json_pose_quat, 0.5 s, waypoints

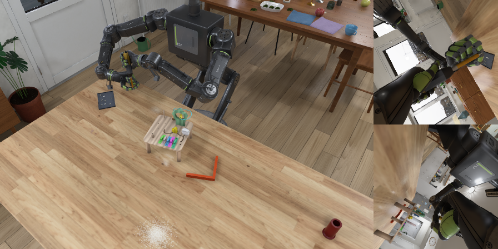R 454 -89 913, 38 92 -10, -92 39 1, 0, tips 18 40 106, 19 53 108, 6 43 69, -10 41 62, -22 40 56. L 489 -133 1054, 68 -67 -30, 72 69 10, 0, tips 64 -97 78, 21 -38 82, 5 -30 64, -11 -29 60, -28 -39 69. Base. Camera 1253 895 1890, -55 -43 -71, -60 80 -2
{"right": {"position": [0.454, -0.089, 0.913], "rotation": [0.558, -0.408, 0.617, 0.374], "gripper": 0.000, "thumb": [0.018, 0.040, 0.106], "index": [0.019, 0.053, 0.108], "middle": [0.006, 0.043, 0.069], "ring": [-0.010, 0.041, 0.062], "little": [-0.022, 0.040, 0.056]}, "left": {"position": [0.489, -0.133, 1.054], "rotation": [0.559, 0.342, 0.729, -0.196], "gripper": 0.000, "thumb": [0.064, -0.097, 0.078], "index": [0.021, -0.038, 0.082], "middle": [0.005, -0.030, 0.064], "ring": [-0.011, -0.029, 0.060], "little": [-0.028, -0.039, 0.069]}, "base": [0.000, 0.000, 0.000]}

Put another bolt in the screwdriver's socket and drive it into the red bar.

{"right": {"position": [0.454, -0.089, 0.916], "thumb": [0.018, 0.041, 0.105], "index": [0.019, 0.051, 0.107], "little": [-0.021, 0.040, 0.056]}, "left": {"position": [0.488, -0.133, 1.055], "rotation": [0.558, 0.343, 0.730, -0.196], "thumb": [0.064, -0.096, 0.080], "index": [0.021, -0.037, 0.078], "middle": [0.005, -0.031, 0.060], "ring": [-0.011, -0.031, 0.057], "little": [-0.028, -0.039, 0.068]}}
